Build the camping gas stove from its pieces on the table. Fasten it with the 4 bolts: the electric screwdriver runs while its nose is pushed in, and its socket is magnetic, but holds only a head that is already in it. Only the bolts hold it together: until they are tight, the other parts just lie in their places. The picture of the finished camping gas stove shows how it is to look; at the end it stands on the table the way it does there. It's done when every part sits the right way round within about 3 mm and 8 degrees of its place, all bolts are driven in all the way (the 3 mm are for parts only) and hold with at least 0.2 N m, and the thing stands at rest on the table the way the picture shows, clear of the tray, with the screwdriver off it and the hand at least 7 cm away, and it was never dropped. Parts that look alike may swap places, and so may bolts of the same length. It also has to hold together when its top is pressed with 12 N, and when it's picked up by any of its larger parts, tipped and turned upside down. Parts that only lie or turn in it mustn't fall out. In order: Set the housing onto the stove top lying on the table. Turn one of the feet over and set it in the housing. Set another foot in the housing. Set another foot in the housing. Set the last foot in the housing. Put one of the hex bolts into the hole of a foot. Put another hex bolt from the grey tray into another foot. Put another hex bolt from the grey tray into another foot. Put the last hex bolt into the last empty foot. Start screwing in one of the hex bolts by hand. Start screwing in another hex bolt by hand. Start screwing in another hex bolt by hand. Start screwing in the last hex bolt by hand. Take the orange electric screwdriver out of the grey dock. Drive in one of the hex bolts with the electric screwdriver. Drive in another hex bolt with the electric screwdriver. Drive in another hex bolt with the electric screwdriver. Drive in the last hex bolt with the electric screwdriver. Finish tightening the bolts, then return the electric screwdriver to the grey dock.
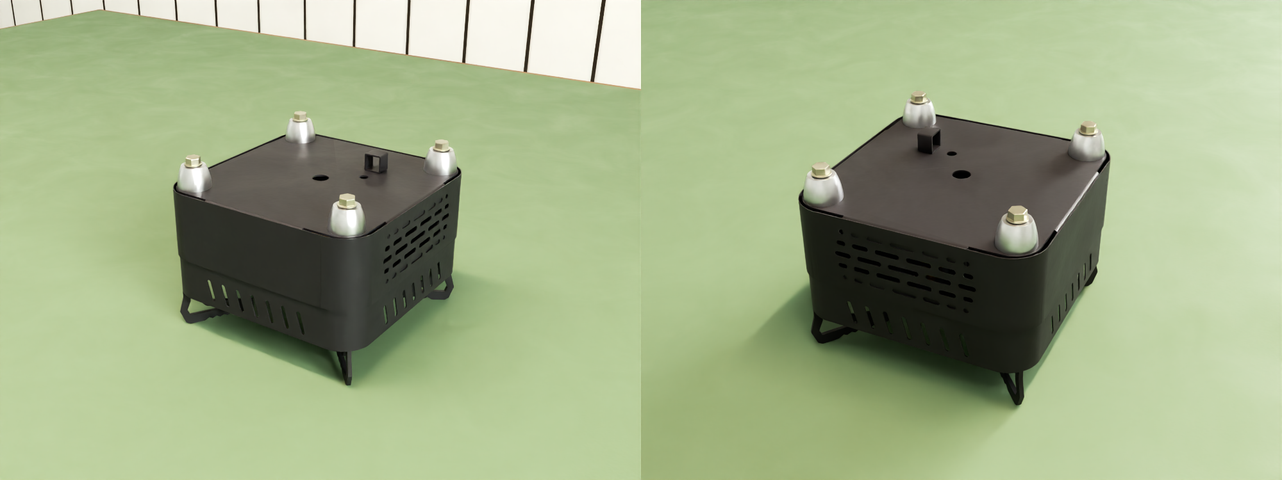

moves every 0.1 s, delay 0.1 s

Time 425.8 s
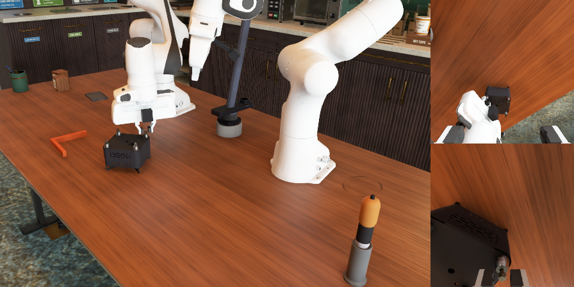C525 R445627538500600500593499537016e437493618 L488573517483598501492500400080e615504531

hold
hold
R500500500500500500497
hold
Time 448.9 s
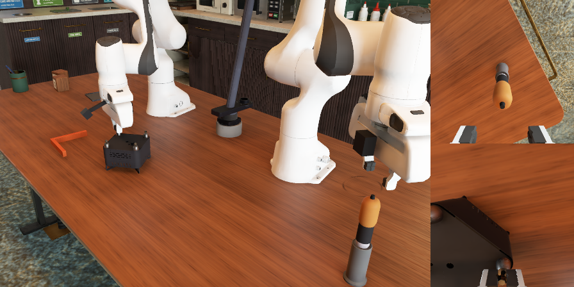C525 R421627541500600499453501588008e430493621 L576589405500600500518500402054e580488513

R500502501501537500500
R501502501501537499500
R501502501500538499500
R501503502500538500500
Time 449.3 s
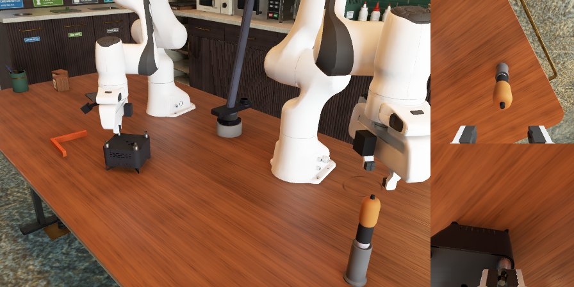C525 R421627541500600500508500600008e431493620 L576589405500600500518500402054e580488513

R501502501500537500500
R501502501500537500500
R501502501500538500500
R501502501500538499500
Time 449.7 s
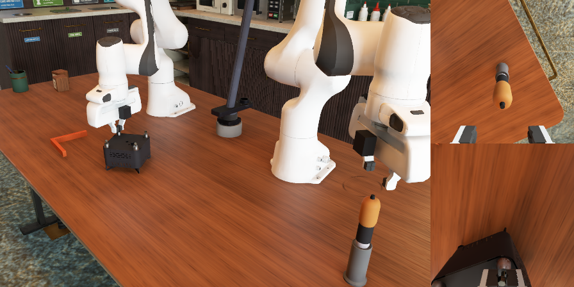C525 R421627541499600500561501579008e432493620 L576589405500600500518500402054e580488513

R501502500500537499500
R501502500501537500500
R501502500500538500500
R501502500500538500500
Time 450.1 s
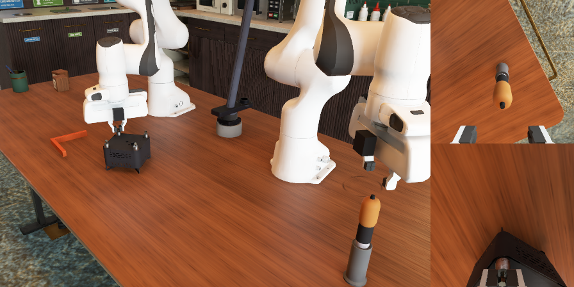C525 R421628541499600500597501526009e434493620 L576589405500600500518500402054e580488513

R501502500500537499500
R501502500500538499500
R501502500500538500500
R500502500500538500500
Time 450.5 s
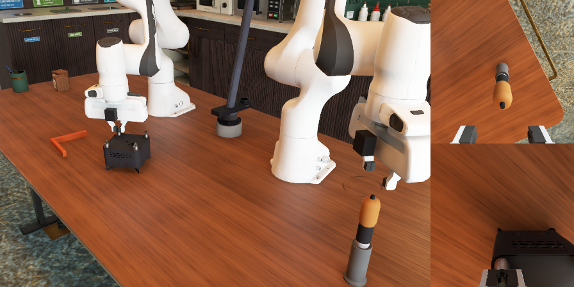C525 R422628541499600501595501469009e435493619 L576589405500600500518500402054e580488513

R500502500500537500500
R500502500500537499500
R501502500500538499500
R501503500500538500500
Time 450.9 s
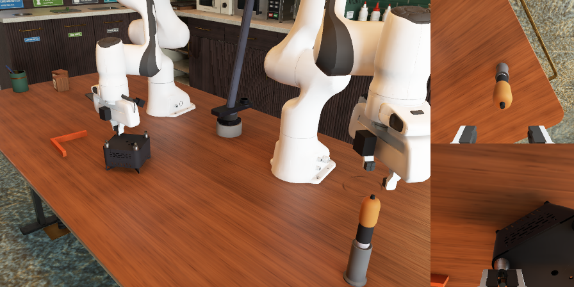C525 R422628541500600500563500422009e435493619 L576589405500600500518500402054e580488513

R501503501501537500500
R501503501501537499500
R501503500500538499500
R501503500500538500500
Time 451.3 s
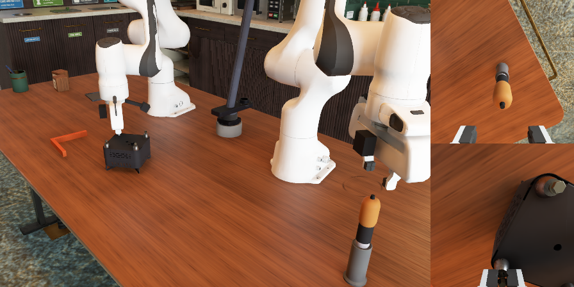C525 R422628541500600500518500402009e436493619 L576589405500600500518500402054e580488513

R500503500500537500500
R500502500501536499500
R500503500501533499500
R500503500500526500507
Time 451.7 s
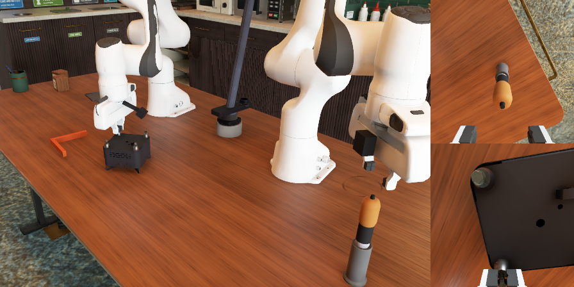C525 R422628541501600500463501407009e437493618 L576589405500600500518500402054e580488513

R500503500500514500500
hold
R501501501
R500499501500496500500
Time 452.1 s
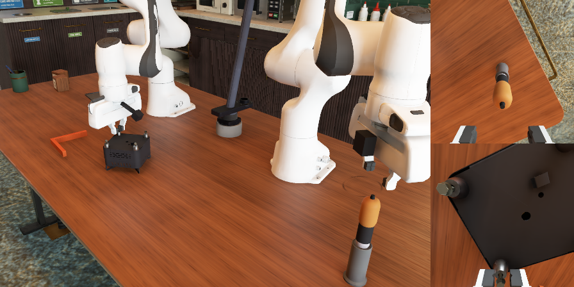C525 R421628541501600500447501415015e438493618 L576589405500600500518500402054e580488513

R500497500500486501500
R500496500500476501500
R500497500500468500500
R500498500500464500500
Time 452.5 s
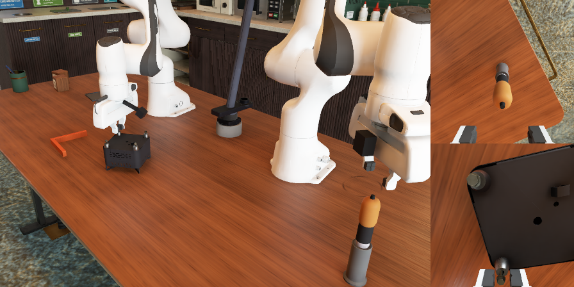C525 R422627541500600500477500403016e437493619 L576589405500600500518500402054e580488513

R500499500500463500500
R500500500500463500500
R500500501500463500500
R500500501500463501500
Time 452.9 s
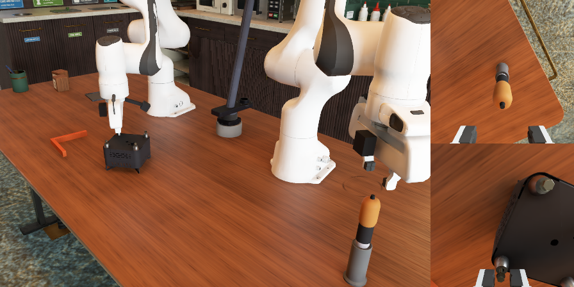C525 R422627541500600500534500406016e436492620 L576589405500600500518500402054e580488513

R499500500500463501500
R500500500500463500500
R500500500500463500500
R500500500500463500500
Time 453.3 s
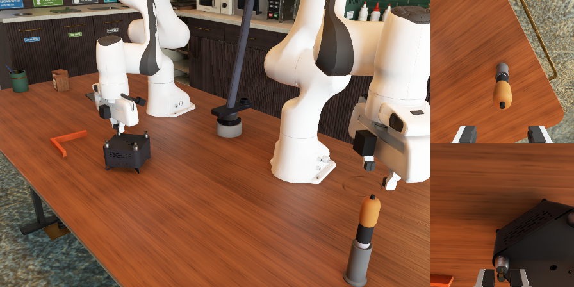C525 R422627541500600500580500439016e435492620 L576589405500600500518500402054e580488513

R500500500500463500500
R499500501500463500500
R500500500500465500500
R499500500500469500500
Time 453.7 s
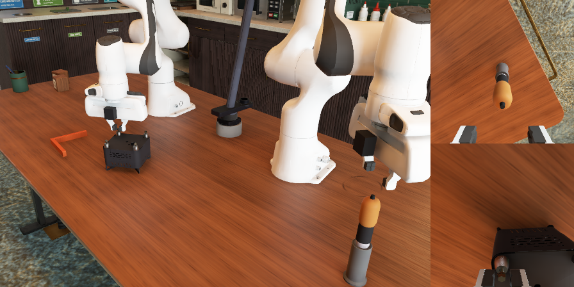C525 R421627542500600500599500485016e435492620 L576589405500600500518500402054e580488513

R500500500500476500500
R500500500500487500500
hold
hold
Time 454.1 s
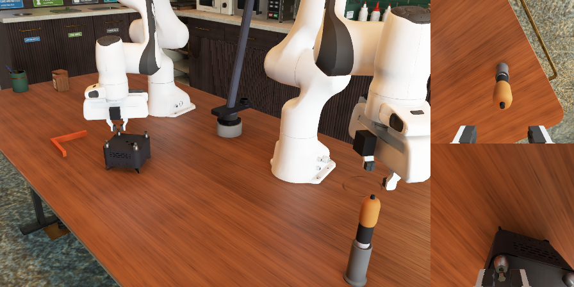C525 R422627541500600500599500515016e434492620 L576589405500600500518500402054e580488513

hold
Re495500501
hold
hold
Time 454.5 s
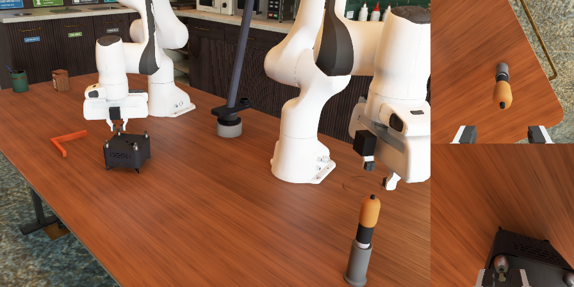C525 R421627541500600500599500514016e433492620 L576589405500600500518500402054e580488513

R500500500
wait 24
R500500500500500500497
hold
hold
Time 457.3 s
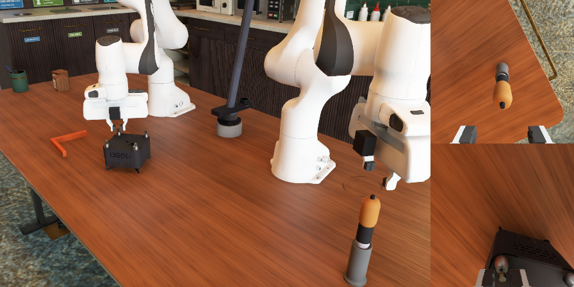C525 R421627541500600500599500514013e433492621 L576589405500600500518500402054e580488513

R500500500500500500497
hold
R500500500500500500497
hold
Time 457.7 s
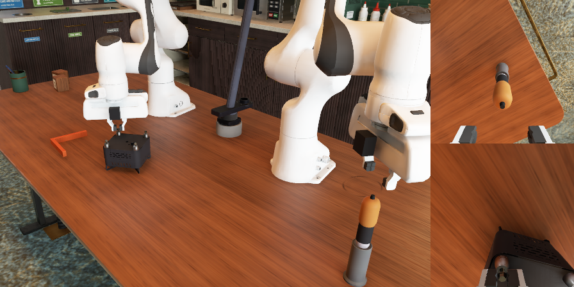C525 R421627541500600500599500514009e433492621 L576589405500600500518500402054e580488513

R500501500
R500502500
hold
R500503500
R500502500500507500500
R500502500500518500500
R501502501500528500500
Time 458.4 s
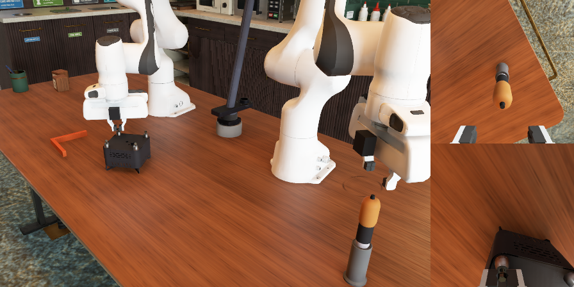C525 R421627541500600500599500510008e433493620 L576589405500600500518500402054e580488513

R501502501500534500500
R501502500500537500500
R501503500500537500500
R501503500500537500500
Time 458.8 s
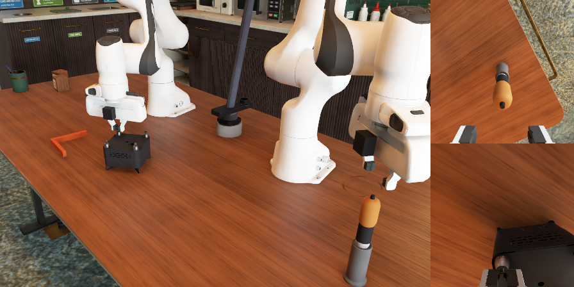C525 R421627541500600500590500456008e434492620 L576589405500600500518500402054e580488513

R501503501500537499500
R501503500500537499500
R502503500500538500500
R502503500500538500500
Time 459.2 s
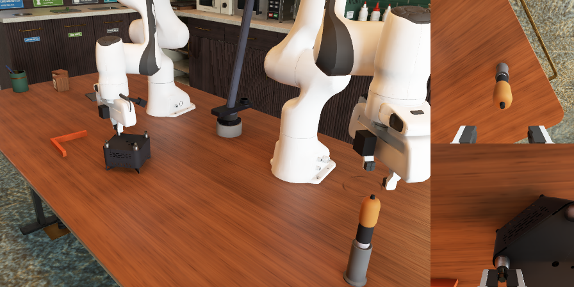C525 R421627541500600500552500415009e435492620 L576589405500600500518500402054e580488513

R502503500500537499500
R502503500500537499500
R502503500501537499500
R502503499500537499500
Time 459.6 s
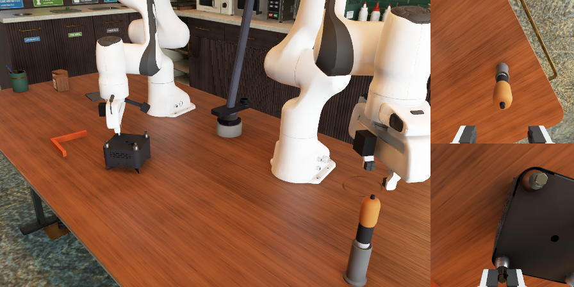C525 R421627541499600500505500400009e436493620 L576589405500600500518500402054e580488513

R501503499500534500500
R501503499500530500507
R501503499500520500500
R501503499500508500500
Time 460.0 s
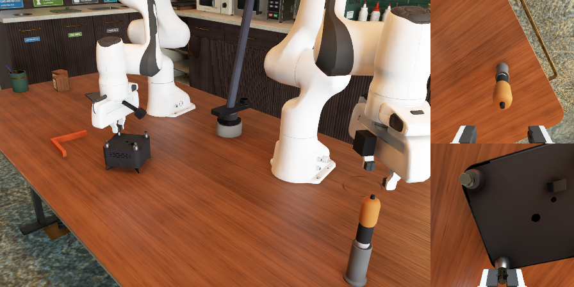C525 R421627541499600500455500411008e436493619 L576589405500600500518500402054e580488513

hold
R500498500
R500496500500493500500
R500497500500482500500
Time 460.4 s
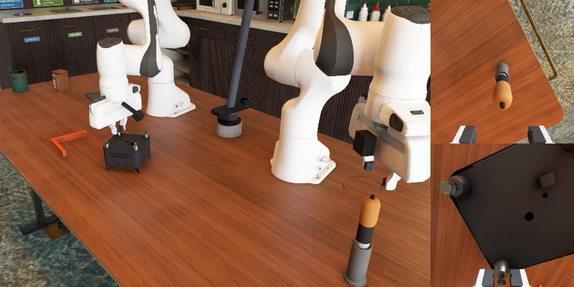C525 R422628541499600500449500414016e436493619 L576589405500600500518500402054e580488513

R500499500500475500500
R500499500500474500500
R500499500500481500500
R500500500500492500500
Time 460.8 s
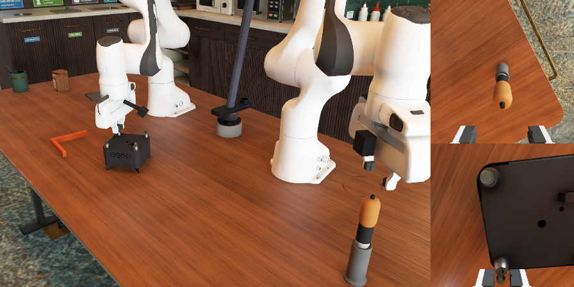C525 R422627541500600500483500402016e436492620 L576589405500600500518500402054e580488513

hold
hold
hold
hold
hold
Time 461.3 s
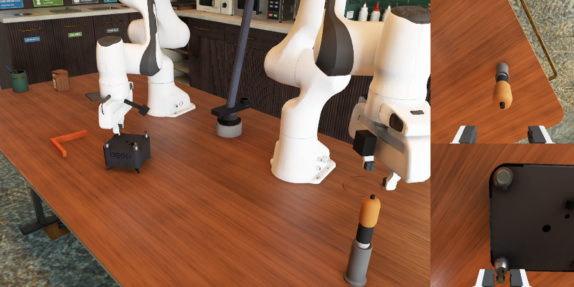C525 R422627541500600500486500401016e436493620 L576589405500600500518500402054e580488513

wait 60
R500500500500500500504
R500497501 L500504500
R500493501 L501509500
R500488500 L501518500
R501485500500501500500 L501526500
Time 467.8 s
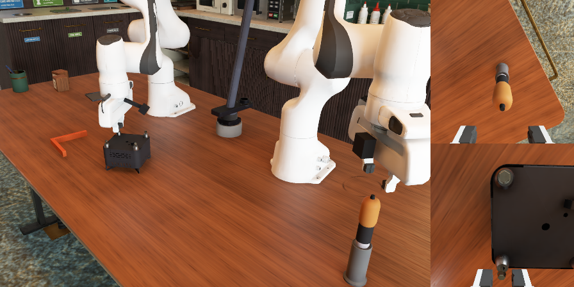C525 R422625541500600500486500401020e436492621 L577591405500600500518500402054e579487512

R498486497 L500529500
R493491492 L500526499
R488492486501501500500 L500521499
R485491481 L499516499500500500500
